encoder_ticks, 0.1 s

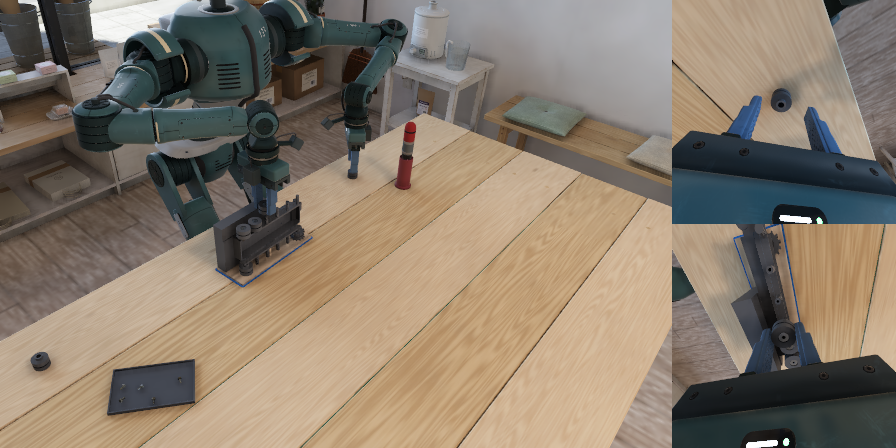R joints 95 54 -94 111 -87 89 -35, 426 -225 155, 0 0 -100, 100 4 0, 29. L joints 83 58 -104 130 -106 77 -61, 329 208 47, 0 0 -100, -71 70 0, 58. Torso joints 339. Base. Camera 1177 -890 850, -51 62 -60, 75 66 4
3126,2659,977,3315,1053,3058,1650,29,2990,2709,865,3522,841,2924,1352,58,339,0,0,2048

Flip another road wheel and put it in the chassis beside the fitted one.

3121,2658,974,3311,1048,3053,1646,20,2990,2709,865,3522,841,2924,1352,58,339,0,0,2048
